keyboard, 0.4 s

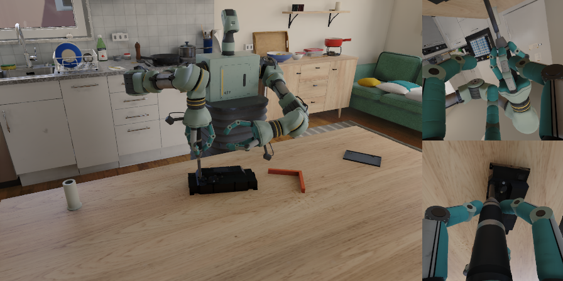R -45 442 922, 3 100 3, 25 -3 97, 23, tips 0 -23 145, 18 9 145, -15 7 143. L 64 435 959, -96 22 -15, 19 17 -97, 50, tips 0 33 147, 29 -16 146, -29 -16 147. Base. Camera 625, 0 41 91, 100 1 0

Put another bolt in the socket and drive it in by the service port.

R> f1 x15 L> a14 r5 s11 k5 e1 j2 z3
